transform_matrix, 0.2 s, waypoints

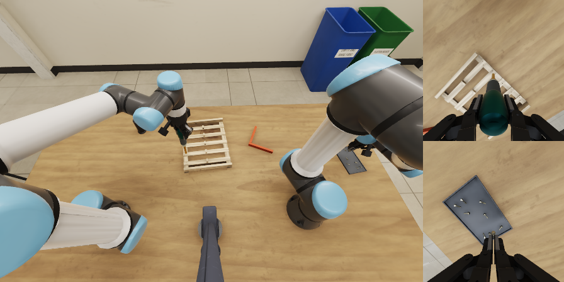R 336 -716 83, 10 -5 -99, 43 90 0, 2. L 369 114 194, -1 1 -100, 64 77 0, 37. Camera -91 -2 850, 53 -2 -85, -3 -100 0
right matrix: -0.897 0.429 0.104 0.336 0.427 0.903 -0.048 -0.716 -0.114 0.002 -0.993 0.083; gripper: 0.002
left matrix: -0.766 0.642 -0.011 0.369 0.642 0.766 0.007 0.114 0.013 -0.001 -1.000 0.194; gripper: 0.037

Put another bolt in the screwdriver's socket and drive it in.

right matrix: -0.889 0.457 -0.012 0.342 0.457 0.890 0.012 -0.665 0.016 0.005 -1.000 0.083; gripper: 0.000
left matrix: -0.766 0.642 -0.008 0.369 0.642 0.766 0.005 0.114 0.010 -0.001 -1.000 0.191; gripper: 0.027
